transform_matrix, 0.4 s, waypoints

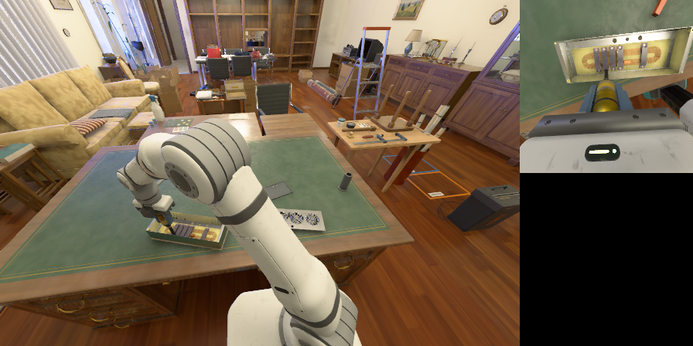R 412 444 154, 0 0 -100, -29 -96 -1, 32. Base. Camera 7 140 709, 74 -9 -66, -12 -99 0
matrix: 0.958 -0.286 0.005 0.412 -0.286 -0.958 0.004 0.444 0.003 -0.005 -1.000 0.154; gripper: 0.032
base: 0.000 0.000 0.000

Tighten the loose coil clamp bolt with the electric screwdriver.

matrix: 0.958 -0.285 0.005 0.428 -0.285 -0.958 0.005 0.441 0.003 -0.006 -1.000 0.167; gripper: 0.000
